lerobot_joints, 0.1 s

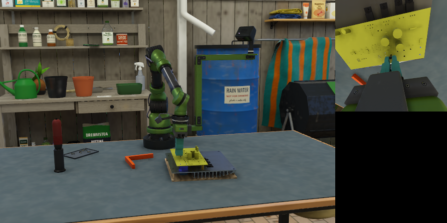R joints 18 29 26 104 -35 60 -84, 417 9 82, 0 -4 -100, 100 -9 0, 8. Camera 1863 -316 510, -97 19 -17, 19 98 -1
{"j1.pos": 18.1, "j2.pos": 29.0, "j3.pos": 25.9, "j4.pos": 103.9, "j5.pos": -34.8, "j6.pos": 60.4, "j7.pos": -84.0, "grip.pos": 9}

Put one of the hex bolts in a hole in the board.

{"j1.pos": 17.7, "j2.pos": 29.4, "j3.pos": 25.7, "j4.pos": 103.5, "j5.pos": -35.1, "j6.pos": 60.6, "j7.pos": -83.8, "grip.pos": 0}
